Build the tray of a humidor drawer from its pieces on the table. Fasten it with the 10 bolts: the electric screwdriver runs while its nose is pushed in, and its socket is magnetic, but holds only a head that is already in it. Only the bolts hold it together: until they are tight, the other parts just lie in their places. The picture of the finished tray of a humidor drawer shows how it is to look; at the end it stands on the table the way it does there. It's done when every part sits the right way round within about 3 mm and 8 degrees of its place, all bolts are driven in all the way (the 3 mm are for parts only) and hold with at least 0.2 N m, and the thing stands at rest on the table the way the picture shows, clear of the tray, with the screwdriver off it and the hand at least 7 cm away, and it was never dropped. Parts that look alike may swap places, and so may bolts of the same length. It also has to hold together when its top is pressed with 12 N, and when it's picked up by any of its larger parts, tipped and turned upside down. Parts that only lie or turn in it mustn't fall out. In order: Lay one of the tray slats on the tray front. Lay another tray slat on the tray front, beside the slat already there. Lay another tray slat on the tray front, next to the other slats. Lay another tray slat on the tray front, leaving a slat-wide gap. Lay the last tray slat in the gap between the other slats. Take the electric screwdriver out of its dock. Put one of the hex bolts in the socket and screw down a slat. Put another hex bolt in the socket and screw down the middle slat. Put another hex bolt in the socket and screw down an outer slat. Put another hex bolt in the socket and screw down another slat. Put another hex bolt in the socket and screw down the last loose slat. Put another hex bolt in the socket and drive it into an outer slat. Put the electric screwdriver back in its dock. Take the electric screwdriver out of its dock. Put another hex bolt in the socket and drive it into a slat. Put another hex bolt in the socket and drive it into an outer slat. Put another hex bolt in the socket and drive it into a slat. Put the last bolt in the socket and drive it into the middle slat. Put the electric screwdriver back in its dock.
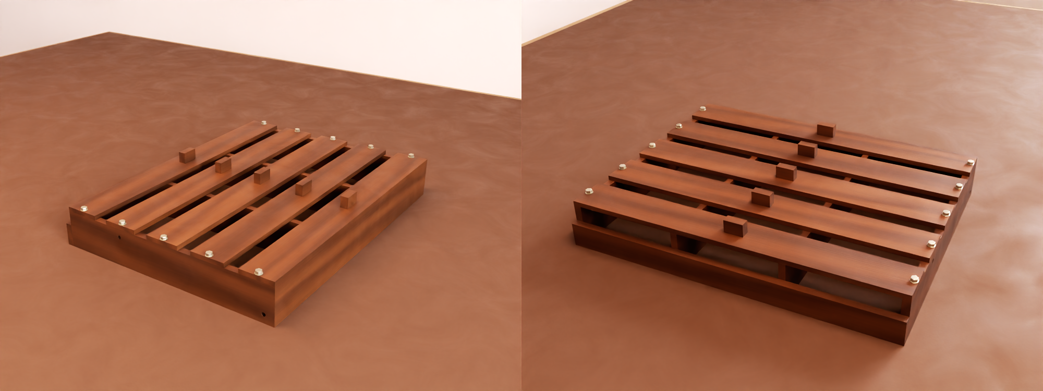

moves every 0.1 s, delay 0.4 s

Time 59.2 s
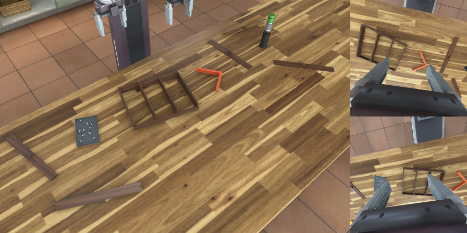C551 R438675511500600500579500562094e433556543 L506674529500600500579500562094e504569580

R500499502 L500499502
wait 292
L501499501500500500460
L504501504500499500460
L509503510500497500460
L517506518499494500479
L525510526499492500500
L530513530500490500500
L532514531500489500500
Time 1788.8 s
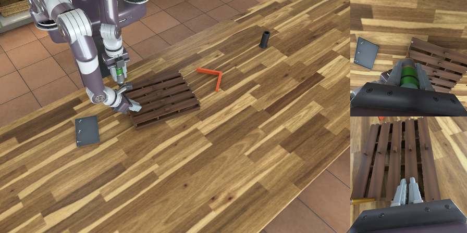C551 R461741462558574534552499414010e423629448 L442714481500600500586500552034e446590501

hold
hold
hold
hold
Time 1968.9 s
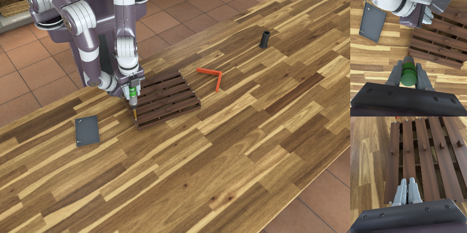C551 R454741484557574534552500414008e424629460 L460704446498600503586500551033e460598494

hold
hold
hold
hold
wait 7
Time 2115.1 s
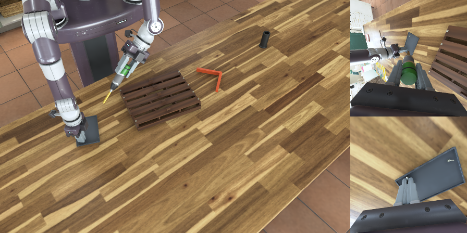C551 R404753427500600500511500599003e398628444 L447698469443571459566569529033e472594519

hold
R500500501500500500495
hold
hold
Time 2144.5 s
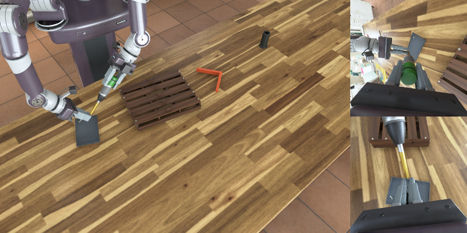C551 R411734442558578522551486415008e378621442 L434706461443571459566570528033e464602512

R507499507500502500500 L511489487516502491500
R515499514501504500500 L512490486516502491500
R525500523502507500500 L512491487516502490500
R532500529503509500500 L511493488515501490500
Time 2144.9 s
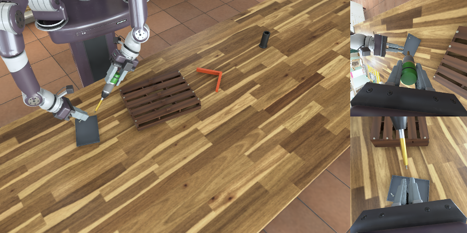C551 R410732442558578522551486415008e376619443 L438701460447580470571560536033e465595511

R535499532503510499500 L511495487515501490500
R536499534503510499500 L512496490513501488500
R536500533503510499500 L513497497507500486500
R536500534503510499500 L514496505501499485500
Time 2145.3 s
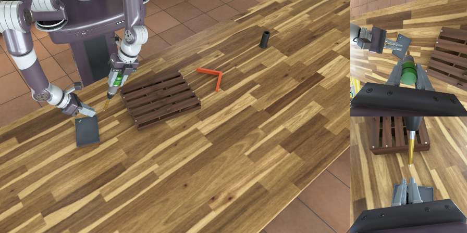C551 R418733449560578520544488411008e381619445 L443698454459591494580539546033e464592503

R536501537503510499500 L514495512497498484500
R536501537503510498500e544508525 L514497514495498485500
R536501534504510498500 L511503512495499489500
R532503529503508498500e533507535 L507506507497499493500
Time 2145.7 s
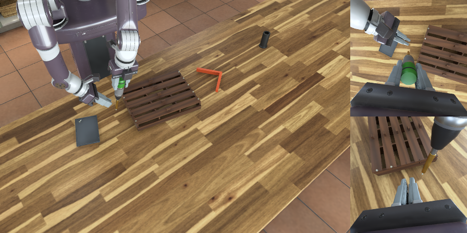C551 R433733462562577514531493405008e395619452 L449696451477597509585515550033e461595497

R525507523502507498500e521510535 L503507504e498504499
R516509517502505498500e511512526 L500504502
R507511508 Le500500497
R502512503e498513506
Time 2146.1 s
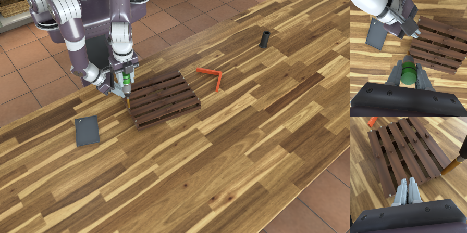C551 R448734477565576509517498401008e414622463 L454697456496600503586502552033e457589502

R501507500 Le500498498
R499505501e496505504
R500502501
R500502502
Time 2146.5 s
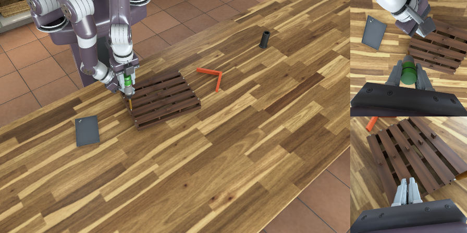C551 R454739483567574507511499401008e420627474 L455699456498600502585501552033e457591502

hold
hold
hold
L500498501500500499500
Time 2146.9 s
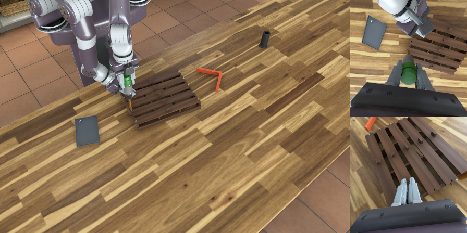C551 R454741483567574507511499401008e418629476 L454699456498600502585501552033e457591502

hold
hold
hold
hold
hold
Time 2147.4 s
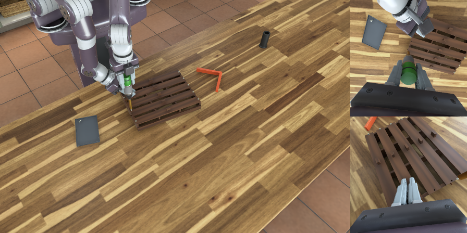C551 R454741483567574507511499401008e418629476 L454699456498600503585500552033e457591502

hold
hold
hold
hold
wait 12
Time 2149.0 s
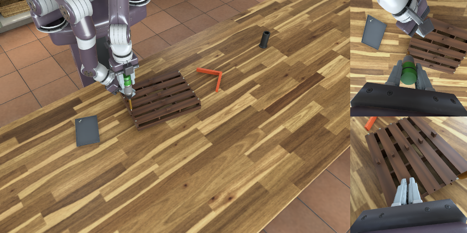C551 R454741483567574507511499401008e418629476 L454699456498600503585500552033e456591502

hold
hold
hold
hold
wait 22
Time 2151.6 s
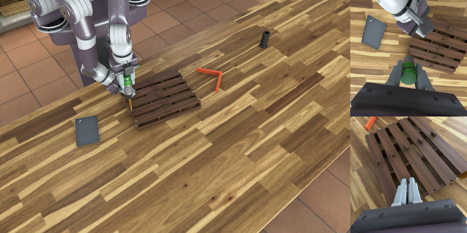C551 R454741483567574507511499401008e418629476 L454699456498600503585500552033e456591502

hold
hold
hold
hold
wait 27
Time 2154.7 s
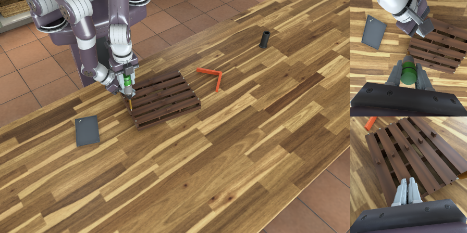C551 R454741483567574507511499401008e418629476 L454699456498600503585500552033e456591502

hold
hold
hold
hold
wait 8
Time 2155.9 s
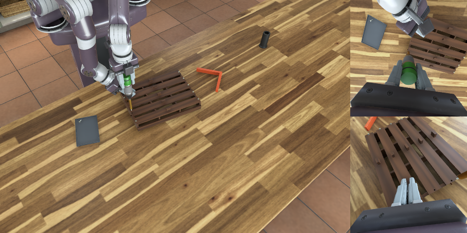C551 R454741483567574507511499401008e418629476 L454699456498600503585500552033e456591502

hold
hold
hold
hold
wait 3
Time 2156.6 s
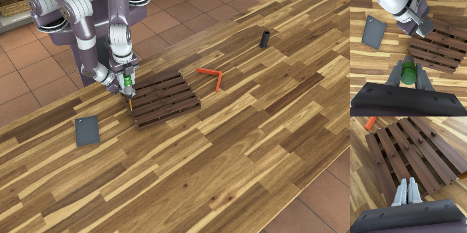C551 R454741483567574507511499401008e418629476 L454699456498600503585500552033e456591502

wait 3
L501499502
L500500502
L500502501
L500505501
L500505501
L500504501
L500503501
hold
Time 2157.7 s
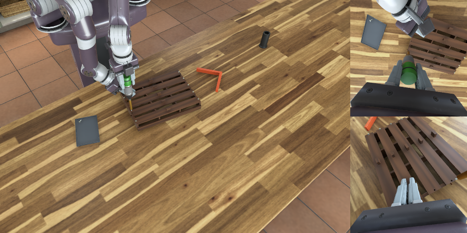C551 R454741483567574507511499401008e418629476 L454700456498600503585500552033e456591501

L500500502
hold
hold
hold
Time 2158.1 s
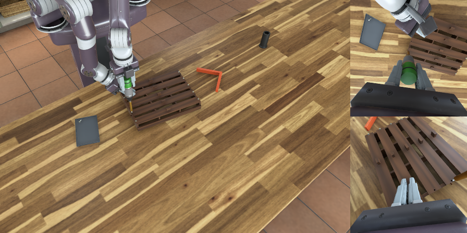C551 R454741483567574507511499401008e418629476 L454703456498600503585500552033e456593500

hold
hold
hold
hold
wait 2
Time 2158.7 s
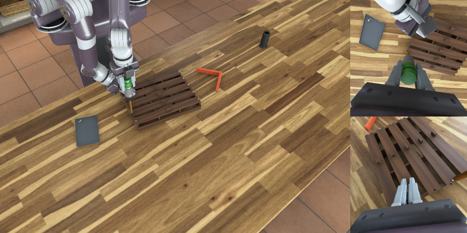C551 R454741483567574507511499401008e418629476 L454703456498600503585500552033e456593500

hold
hold
hold
hold
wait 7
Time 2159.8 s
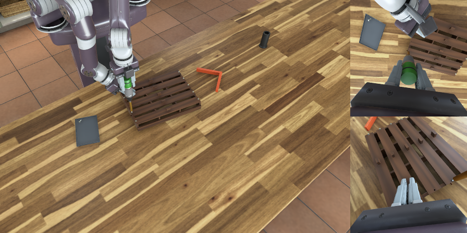C551 R454741483567574507511499401008e418629476 L454703456498600503585500552033e456593500

L500500500
L499502500
hold
hold
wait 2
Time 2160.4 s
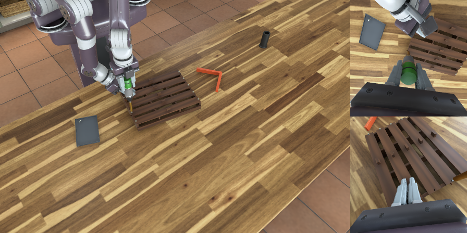C551 R454741483567574507511499401008e418629476 L454704456498600503585500552033e456593500

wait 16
L500499501
L500500501
hold
hold
hold
hold
